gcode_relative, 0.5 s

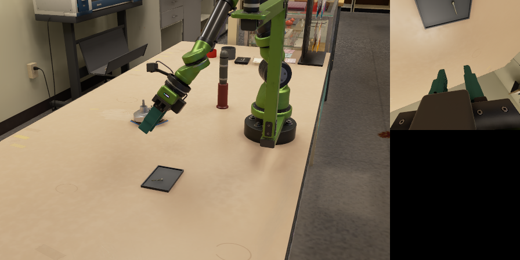R 274 354 134, 52 32 -79, -16 95 28, 34. Camera -181 1260 576, 30 -86 -41, -94 -33 0

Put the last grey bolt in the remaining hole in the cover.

G91 G1 X-53.6 Y30.7 Z-58.1 A-8.6 B-16.1 C9.3 S34.1
